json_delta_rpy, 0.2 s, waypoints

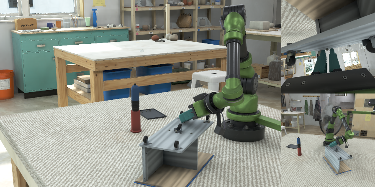R 329 70 145, 21 -84 -50, 97 24 0, 12. Camera 1087 1149 540, -46 -85 -23, -88 48 -2

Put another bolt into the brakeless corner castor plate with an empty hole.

{"arm": {"position": {"x": -0.8, "y": 1.9, "z": -2.5}, "rotation": {"roll": -12.8, "pitch": -3.0, "yaw": 0.3}}}
